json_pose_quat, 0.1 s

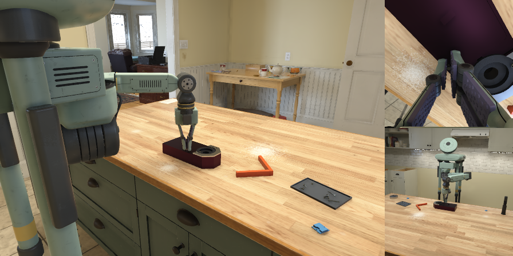R 681 155 829, 0 0 -100, 76 -65 0, 5. Base. Camera -4 -515 1222, 69 65 -32, 68 -73 -1
{"arm": {"position": [0.681, 0.155, 0.829], "rotation": [0.001, -0.908, -0.420, -0.003], "gripper": 0.005}, "base": [0.000, 0.000, 0.000]}

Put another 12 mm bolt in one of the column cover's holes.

{"arm": {"position": [0.681, 0.155, 0.827], "rotation": [0.002, -0.908, -0.420, -0.004], "gripper": 0.000}}
